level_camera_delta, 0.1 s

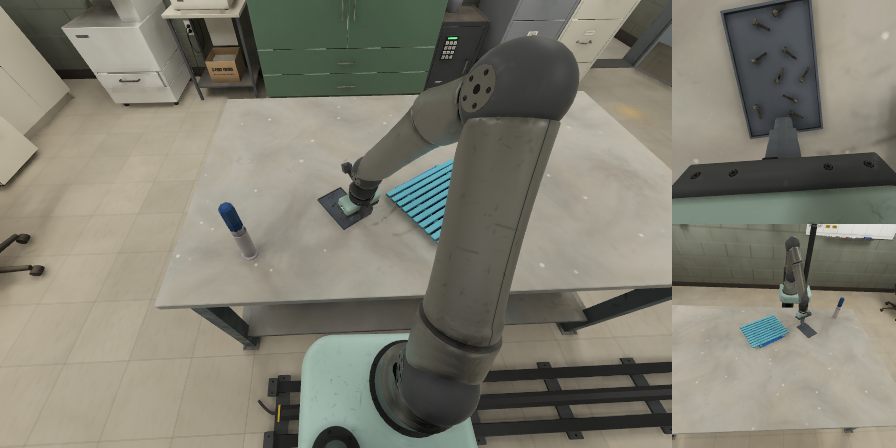R 56 653 483, -9 99 14, 85 0 53, 0. Base. Camera 670, 0 82 57, 100 0 0

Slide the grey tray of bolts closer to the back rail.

R510503488498500499500
